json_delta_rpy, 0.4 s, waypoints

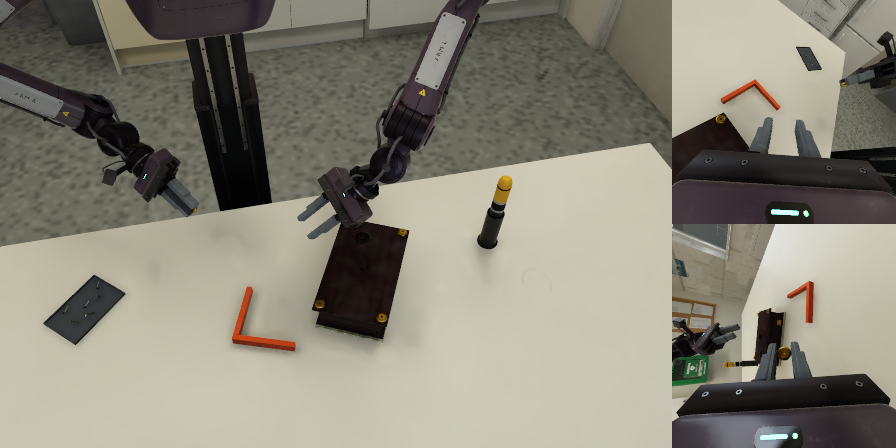R 294 -108 176, 67 59 -45, -7 -55 -83, 19. L 427 127 211, 1 -75 -66, -90 -30 33, 32. Base. Camera 1161 30 1100, -63 13 -77, 21 98 -1

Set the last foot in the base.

{"right": {"position": {"x": 26.5, "y": 77.0, "z": 10.6}, "rotation": {"roll": 29.2, "pitch": 15.1, "yaw": -1.6}, "grip": 0.00}, "left": {"position": {"x": -74.6, "y": -2.1, "z": 3.3}, "rotation": {"roll": -23.4, "pitch": 3.4, "yaw": 0.7}, "grip": 0.34}, "base": {"forward": 0.1, "left": 0.1, "turn_left": 0.0}}
